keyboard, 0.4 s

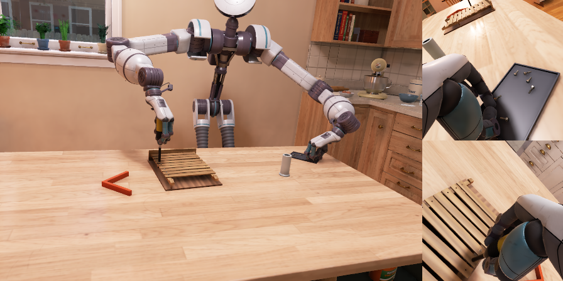R -178 398 1311, -12 99 7, 58 13 -81, 20, tips 21 39 153, 33 78 155, 8 80 154. L 550 534 1563, -12 98 14, 91 5 41, 0, tips 24 -50 133, 28 -66 136, 9 -55 79. Base. Camera 539, 2 29 96, 100 -8 0

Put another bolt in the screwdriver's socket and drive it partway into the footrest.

R> x15 L> r6
